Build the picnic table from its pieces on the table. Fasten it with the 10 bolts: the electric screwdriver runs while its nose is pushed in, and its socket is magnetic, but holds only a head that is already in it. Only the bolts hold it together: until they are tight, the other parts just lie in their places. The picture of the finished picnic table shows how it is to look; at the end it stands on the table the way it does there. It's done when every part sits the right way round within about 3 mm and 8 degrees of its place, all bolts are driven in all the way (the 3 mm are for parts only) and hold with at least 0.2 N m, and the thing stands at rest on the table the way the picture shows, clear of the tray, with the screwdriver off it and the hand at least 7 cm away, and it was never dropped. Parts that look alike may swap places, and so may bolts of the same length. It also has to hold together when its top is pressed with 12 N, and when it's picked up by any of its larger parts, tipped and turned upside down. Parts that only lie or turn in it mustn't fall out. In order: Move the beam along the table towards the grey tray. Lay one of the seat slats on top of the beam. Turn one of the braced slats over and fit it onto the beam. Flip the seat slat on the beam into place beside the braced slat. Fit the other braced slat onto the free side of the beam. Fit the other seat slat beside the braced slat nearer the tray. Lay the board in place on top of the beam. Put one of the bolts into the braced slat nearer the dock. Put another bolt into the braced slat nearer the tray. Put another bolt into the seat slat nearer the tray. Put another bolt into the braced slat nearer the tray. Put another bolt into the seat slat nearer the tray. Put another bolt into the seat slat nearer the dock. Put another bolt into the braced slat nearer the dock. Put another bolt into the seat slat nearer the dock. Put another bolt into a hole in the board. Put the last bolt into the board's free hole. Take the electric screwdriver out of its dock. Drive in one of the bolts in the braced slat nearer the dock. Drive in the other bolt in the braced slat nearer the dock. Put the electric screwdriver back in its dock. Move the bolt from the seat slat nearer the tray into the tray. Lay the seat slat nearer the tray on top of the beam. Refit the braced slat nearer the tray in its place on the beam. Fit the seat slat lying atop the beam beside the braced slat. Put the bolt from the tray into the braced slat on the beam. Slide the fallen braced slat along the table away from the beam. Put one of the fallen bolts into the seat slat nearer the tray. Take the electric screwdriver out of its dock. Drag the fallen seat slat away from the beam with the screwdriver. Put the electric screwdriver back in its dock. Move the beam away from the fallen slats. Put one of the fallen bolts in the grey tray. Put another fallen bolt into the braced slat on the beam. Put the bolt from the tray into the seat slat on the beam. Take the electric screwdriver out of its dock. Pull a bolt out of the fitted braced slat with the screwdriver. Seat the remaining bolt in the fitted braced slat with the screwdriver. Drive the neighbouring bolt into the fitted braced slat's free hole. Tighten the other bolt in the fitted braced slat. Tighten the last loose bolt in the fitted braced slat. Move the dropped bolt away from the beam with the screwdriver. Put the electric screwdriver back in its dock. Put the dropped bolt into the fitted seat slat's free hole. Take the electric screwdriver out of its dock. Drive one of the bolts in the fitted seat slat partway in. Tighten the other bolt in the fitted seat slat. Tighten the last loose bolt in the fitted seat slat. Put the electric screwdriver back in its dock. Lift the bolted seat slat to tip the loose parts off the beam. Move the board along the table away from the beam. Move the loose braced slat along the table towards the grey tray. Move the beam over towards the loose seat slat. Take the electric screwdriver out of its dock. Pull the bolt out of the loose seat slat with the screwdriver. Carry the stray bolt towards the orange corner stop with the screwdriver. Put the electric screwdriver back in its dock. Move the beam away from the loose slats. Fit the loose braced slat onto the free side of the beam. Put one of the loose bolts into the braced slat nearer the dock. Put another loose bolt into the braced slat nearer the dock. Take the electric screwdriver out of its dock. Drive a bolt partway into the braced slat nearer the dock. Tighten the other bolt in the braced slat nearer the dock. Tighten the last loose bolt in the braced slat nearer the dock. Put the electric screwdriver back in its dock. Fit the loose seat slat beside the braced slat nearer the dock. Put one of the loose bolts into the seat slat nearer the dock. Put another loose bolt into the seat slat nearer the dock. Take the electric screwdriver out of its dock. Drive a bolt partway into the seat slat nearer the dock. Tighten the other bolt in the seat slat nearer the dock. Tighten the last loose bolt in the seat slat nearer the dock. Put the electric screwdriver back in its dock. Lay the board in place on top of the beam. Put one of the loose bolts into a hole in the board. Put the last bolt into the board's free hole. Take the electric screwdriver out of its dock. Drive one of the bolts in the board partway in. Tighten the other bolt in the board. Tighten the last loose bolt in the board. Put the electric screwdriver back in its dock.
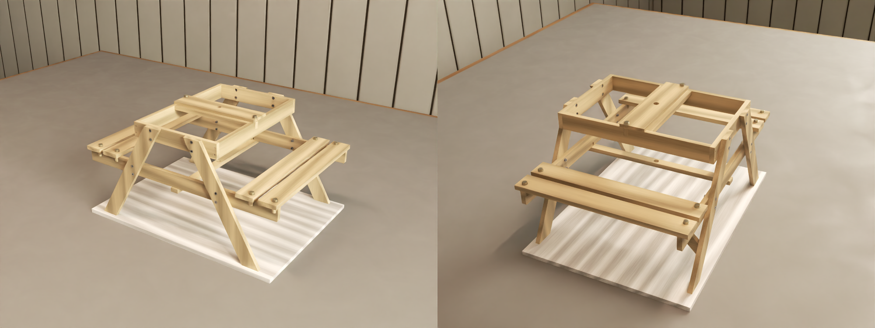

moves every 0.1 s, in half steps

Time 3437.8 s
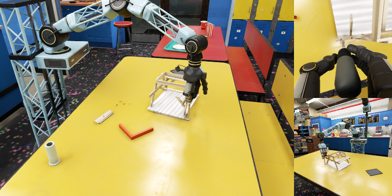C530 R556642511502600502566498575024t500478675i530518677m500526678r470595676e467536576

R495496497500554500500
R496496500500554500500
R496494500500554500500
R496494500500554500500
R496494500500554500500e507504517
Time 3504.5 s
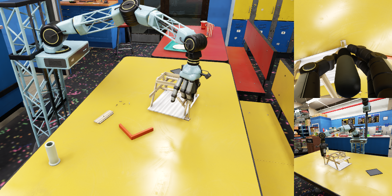C530 R553641514498600499426498432024t500478675i530518677m500526678r470595676e476550597

hold
hold
hold
hold
hold
hold
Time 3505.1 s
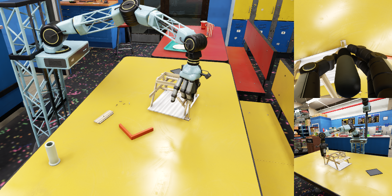C530 R553641514498600499426498432024t500478675i530518677m500526678r470595676e476550597

hold
hold
hold
hold
hold
hold
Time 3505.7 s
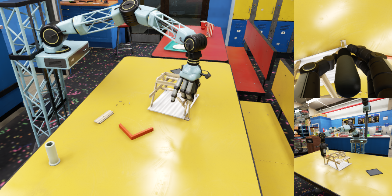C530 R553641514498600499426498432024t500478675i530518677m500526678r470595676e476550597

hold
hold
hold
hold
hold
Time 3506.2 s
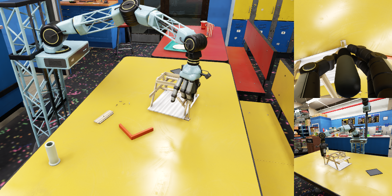C530 R553641514498600499426498432024t500478675i530518677m500526678r470595676e476550597

hold
hold
hold
hold
hold
hold
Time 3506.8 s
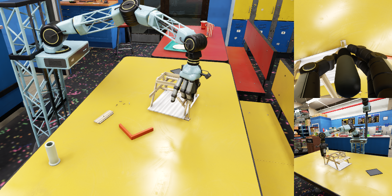C530 R553641514498600499426498432024t500478675i530518677m500526678r470595676e476550597

hold
hold
hold
hold
hold
hold
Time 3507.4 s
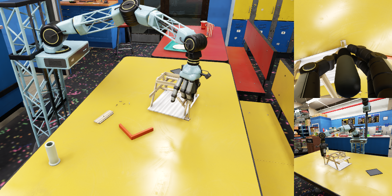C530 R553641514498600499426498432024t500478675i530518677m500526678r470595676e476550597

hold
hold
hold
hold
hold
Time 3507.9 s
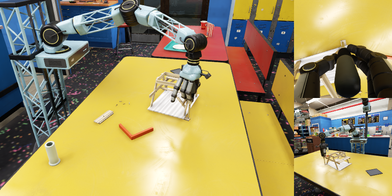C530 R553641514498600499426498432024t500478675i530518677m500526678r470595676e476550597

hold
hold
hold
hold
hold
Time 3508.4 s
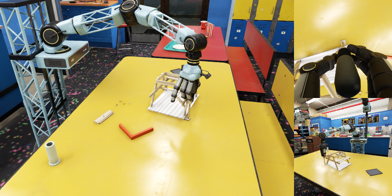C530 R553641514498600499426498432024t500478675i530518677m500526678r470595676e476550597

hold
hold
hold
hold
hold
hold
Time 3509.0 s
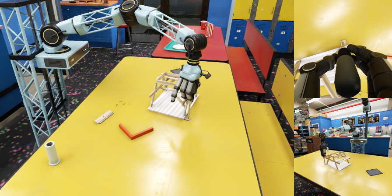C530 R553641514498600499426498432024t500478675i530518677m500526678r470595676e476550597

hold
hold
hold
hold
hold
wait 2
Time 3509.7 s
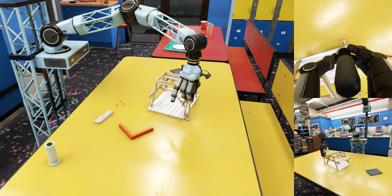C530 R553641514498600499426498432024t500478675i530518677m500526678r470595676e476550597

hold
hold
hold
hold
hold
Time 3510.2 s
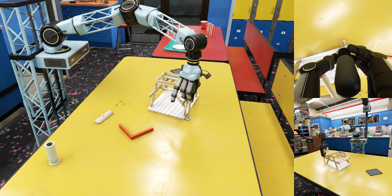C530 R553641514498600499426498432024t500478675i530518677m500526678r470595676e476550597

hold
hold
hold
hold
hold
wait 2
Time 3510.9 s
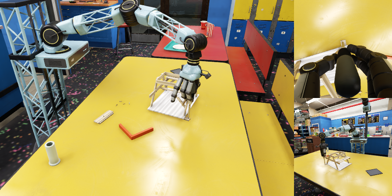C530 R553641514498600499426498432024t500478675i530518677m500526678r470595676e476550597

hold
hold
hold
hold
hold
hold
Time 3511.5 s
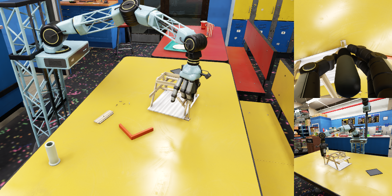C530 R553641514498600499426498432024t500478675i530518677m500526678r470595676e476550597

hold
hold
hold
hold
hold
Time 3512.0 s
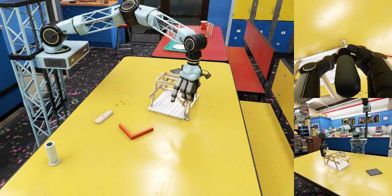C530 R553641514498600499426498432024t500478675i530518677m500526678r470595676e476550597

hold
hold
hold
R499496502
hold
hold
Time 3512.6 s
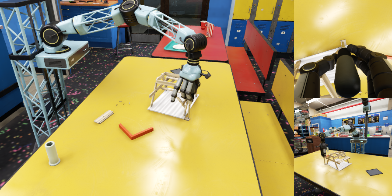C530 R553641515498600499426498432024t500478675i530518677m500526678r470595676e476550597

hold
hold
hold
hold
hold
hold
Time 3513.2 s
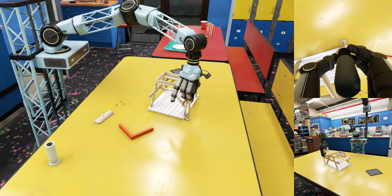C530 R553641515498600499426498432024t500478675i530518677m500526678r470595676e476550597

hold
hold
hold
R500498500
hold
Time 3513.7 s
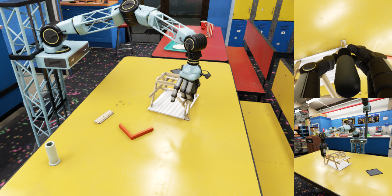C530 R553641515498600499426498432024t500478675i530518677m500526678r470595676e476550597

hold
hold
hold
hold
hold
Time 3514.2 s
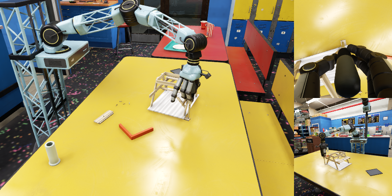C530 R553641515498600499426498432024t500478675i530518677m500526678r470595676e476550597

hold
hold
hold
hold
hold
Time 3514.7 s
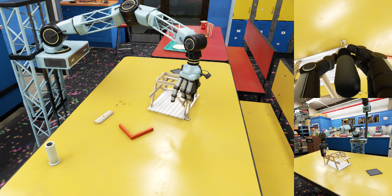C530 R553641515498600499426498432024t500478675i530518677m500526678r470595676e476550597

hold
hold
hold
hold
hold
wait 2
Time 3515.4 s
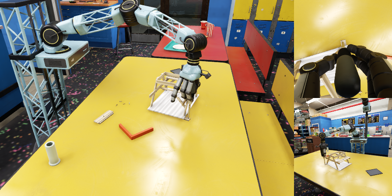C530 R553641515498600499426498432024t500478675i530518677m500526678r470595676e476550597

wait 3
R498496499
R498494499
hold
hold
R498494499
hold
hold
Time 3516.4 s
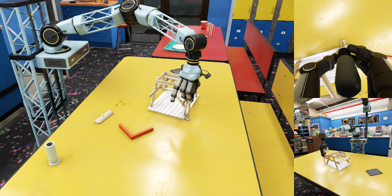C530 R553641514498600499426498432024t500478675i530519677m500526678r470595676e476550597

hold
hold
hold
hold
hold
hold
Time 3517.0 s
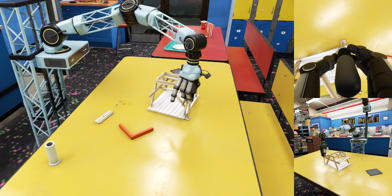C530 R553641514498600499426498432024t500478675i530519677m500526678r470595676e476550597

hold
hold
R500494500498498499500
R498494499498472499500
R496494498500442500500
R496496495500426500500
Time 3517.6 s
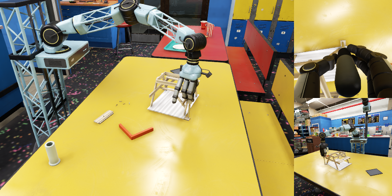C530 R553641514498600498443498418024t500478675i530519677m500526678r470595676e475548597

R496496495500422500500e496484495
R496496498500422500500
R496496495498422499500
R497494494500422500500
R499494493500422500500e493484487
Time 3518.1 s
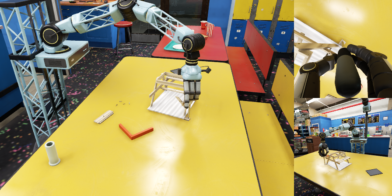C530 R552641513500600497505497400024t500478675i530519677m500526678r470595676e474543594

R499496493500422500500
R500496496500422500500
R501492494501422498500
R504494493501422498500e492488480
R504496493500422500500
